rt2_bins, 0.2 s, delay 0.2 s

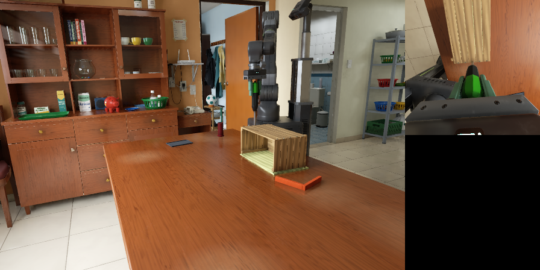R 240 316 1090, -1 0 -100, 97 26 -1, 35. Base. Camera 626 1699 1210, -7 -97 -23, -100 8 -3

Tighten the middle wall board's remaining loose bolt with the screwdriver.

0 128 128 130 129 127 132 255 128 128 128
